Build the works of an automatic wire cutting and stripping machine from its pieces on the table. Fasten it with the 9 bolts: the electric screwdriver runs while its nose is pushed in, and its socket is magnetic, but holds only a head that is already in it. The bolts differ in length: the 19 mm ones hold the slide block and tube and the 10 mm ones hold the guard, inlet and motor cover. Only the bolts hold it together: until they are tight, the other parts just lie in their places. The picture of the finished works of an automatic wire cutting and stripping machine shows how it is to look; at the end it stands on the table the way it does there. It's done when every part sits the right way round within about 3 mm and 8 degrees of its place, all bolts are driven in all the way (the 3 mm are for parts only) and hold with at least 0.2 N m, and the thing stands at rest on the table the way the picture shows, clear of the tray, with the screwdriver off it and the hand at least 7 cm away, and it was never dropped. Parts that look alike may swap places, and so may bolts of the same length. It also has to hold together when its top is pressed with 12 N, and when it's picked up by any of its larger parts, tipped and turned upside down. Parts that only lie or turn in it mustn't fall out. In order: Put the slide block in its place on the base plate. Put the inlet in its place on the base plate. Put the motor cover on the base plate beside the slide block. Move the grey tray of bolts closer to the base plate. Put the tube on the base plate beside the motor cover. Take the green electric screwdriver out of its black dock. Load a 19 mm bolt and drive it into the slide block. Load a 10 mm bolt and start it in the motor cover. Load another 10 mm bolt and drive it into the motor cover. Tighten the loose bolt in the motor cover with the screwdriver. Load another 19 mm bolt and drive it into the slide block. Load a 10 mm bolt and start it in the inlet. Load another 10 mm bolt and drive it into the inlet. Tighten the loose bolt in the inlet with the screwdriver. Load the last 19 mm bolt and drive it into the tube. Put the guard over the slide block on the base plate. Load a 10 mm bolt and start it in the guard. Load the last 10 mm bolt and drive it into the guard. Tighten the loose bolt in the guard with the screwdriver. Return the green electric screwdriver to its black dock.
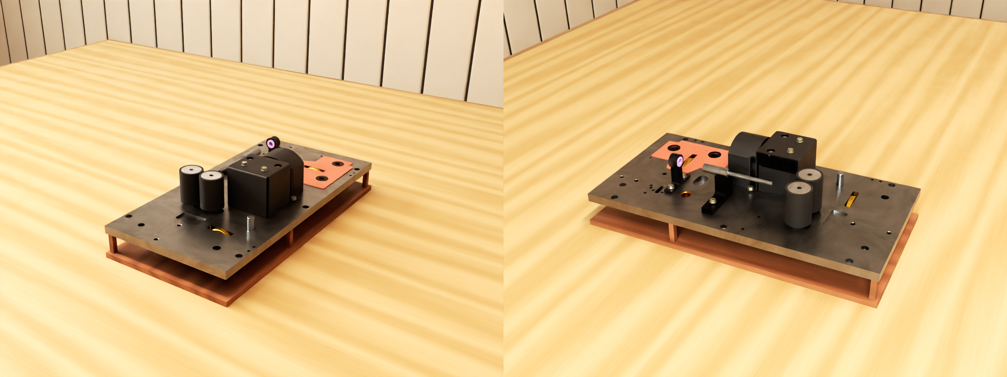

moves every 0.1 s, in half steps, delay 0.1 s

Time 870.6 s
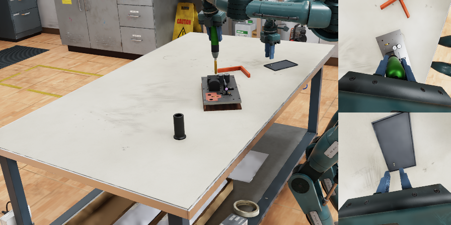C525 R618685786500600500540501408026e685597780 L543635711514597521584500445034e557583628

L500500500
L500504500
hold
hold
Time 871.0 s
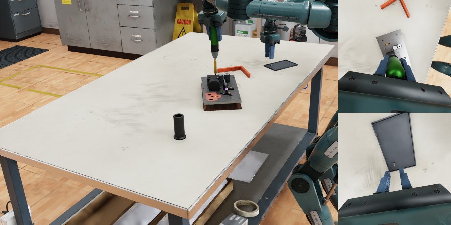C525 R618685786500600500540501408026e685597780 L543636712514597521584500445034e557584628

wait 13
L501496498
L503492499501500498500
hold
L500496500
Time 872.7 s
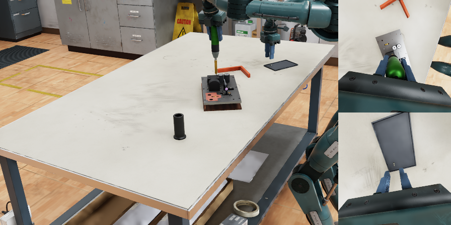C525 R618685786500600500540501408026e685597780 L543635711515597521584499445034e557584628

L498502499
L499504497
L501502498
hold
